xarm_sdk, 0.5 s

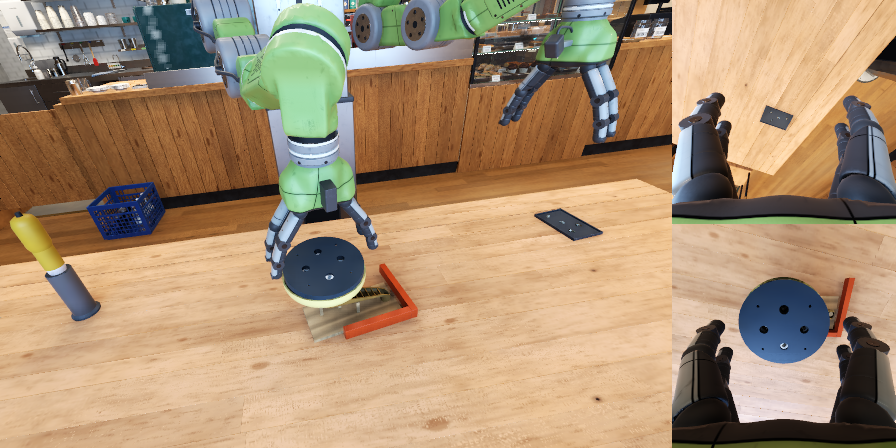R 591 -39 159, -12 -2 -99, -23 97 1, 126, tips 18 -74 147, 18 74 147, -18 74 147, -18 -74 147. L 481 382 270, -1 1 -100, -88 -47 0, 126, tips 18 74 147, 18 -74 147, -18 -74 147, -18 74 147. Base. Camera 971 -53 437, -84 8 -53, 14 99 -7
right.set_servo_cartesian([590.8, -38.9, 159.3, 179.7, -7.1, -166.8])
right.set_gripper_position(850)
right.move_thumb(18.5, -74.1, 146.5)
right.move_index(18.4, 74.3, 146.6)
right.move_middle(-18.4, 74.4, 146.9)
right.move_ring(-18.4, -74.2, 146.8)
left.set_servo_cartesian([481.2, 382.3, 270.1, 179.8, 0.5, -62.0])
left.set_gripper_position(850)
left.move_thumb(18.5, 74.4, 147.0)
left.move_index(18.4, -74.1, 146.7)
left.move_middle(-18.4, -74.2, 146.9)
left.move_ring(-18.4, 73.7, 147.0)
base.move(0.0, 0.0, 0.0)

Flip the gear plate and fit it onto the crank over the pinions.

right.set_servo_cartesian([589.4, -38.9, 146.4, 179.7, -7.1, -166.8])
right.move_thumb(18.5, -74.1, 146.6)
right.move_index(18.4, 74.2, 146.7)
right.move_middle(-18.4, 74.3, 147.0)
right.move_ring(-18.4, -74.1, 146.9)
left.set_servo_cartesian([481.1, 382.1, 270.2, 179.8, 0.5, -62.0])
left.move_thumb(18.5, 74.6, 147.0)
left.move_index(18.4, -73.6, 146.6)
left.move_middle(-18.4, -73.5, 146.8)
left.move_ring(-18.4, 73.2, 147.0)
base.move(0.0, -0.1, 0.0)
